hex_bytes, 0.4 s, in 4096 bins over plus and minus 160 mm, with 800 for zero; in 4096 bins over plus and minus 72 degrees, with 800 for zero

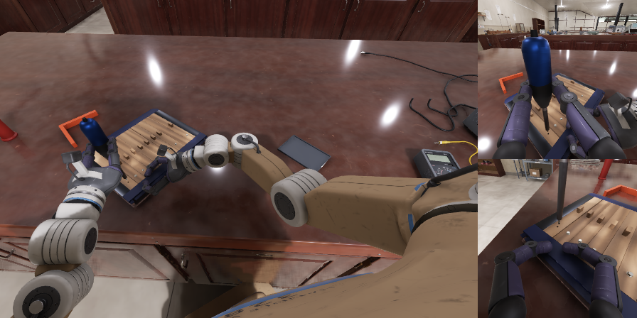R -270 507 344, -91 41 -10, -11 0 99, 14, tips 0 -16 130, 0 15 131. L -292 358 345, -11 10 99, 99 -3 11, 23, tips 0 -6 151, 0 -46 156. Base. Head -28 50. Camera 539, 0 77 64, 100 0 0

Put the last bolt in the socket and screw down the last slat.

800800800800800800E2F8008008008008008007E380B7E4800800800EDD800800800800800800800800800800800
